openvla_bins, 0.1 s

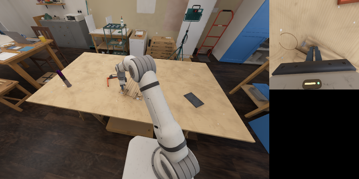R -119 -18 873, -3 67 74, -24 -72 65, 6. Base. Head 10 48. Camera 675, 0 -67 -74

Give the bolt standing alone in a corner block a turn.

128 128 128 128 138 139 0 128 128 128 128 128
